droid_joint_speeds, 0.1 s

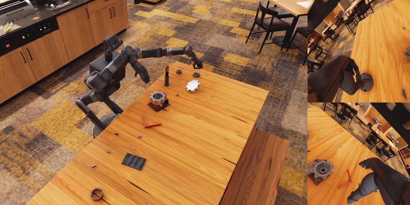R joints 135 28 -78 106 -88 101 -102, 433 -58 370, -1 0 -100, 100 0 -1, 96, tips 15 -12 123, 21 106 124, 4 106 125, -13 107 122, -28 104 102. L joints 70 64 -38 57 57 -67 14, 583 643 91, 0 -1 -100, -88 -48 1, 0, tips 18 -38 101, 21 -51 100, 6 -43 71, -10 -40 63, -21 -39 57. Torso joints 181. Base. Camera 1277 -1152 1383, -42 61 -67, 84 55 -2

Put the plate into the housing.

[0.00, 0.00, 0.00, 0.00, 0.00, 0.00, 0.00, 0.00, 0.000, 0.000, 0.000, 0.000, 0.000, 0.000, 0.000, 0.000, 0.000, 0.000, 0.000, 0.000, 0.000, 0.000, 0.000, -0.18, -0.04, 0.01, -0.09, 0.02, 0.21, -0.01, 0.92, -0.006, 0.077, 0.038, -0.017, -0.087, 0.046, 0.000, 0.000, 0.021, 0.000, 0.001, 0.016, -0.003, -0.001, 0.022, 0.000, 0.000, 0.000, 0.00]
